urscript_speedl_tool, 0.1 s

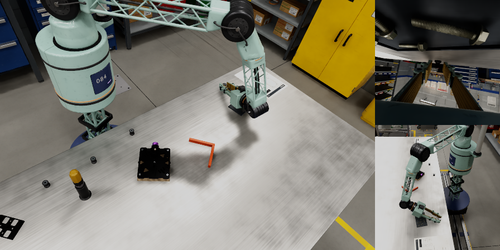R 330 987 1161, -31 37 88, -94 0 -34, 40. Base. Camera 1011, 7 76 64, 100 -9 0

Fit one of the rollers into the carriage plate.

speedl(in_tool([0.000, 0.000, 0.000, 0.00, 0.00, 0.00]), a=5)
rq_move(239)
set_base([0.000, 0.000, 0.00])
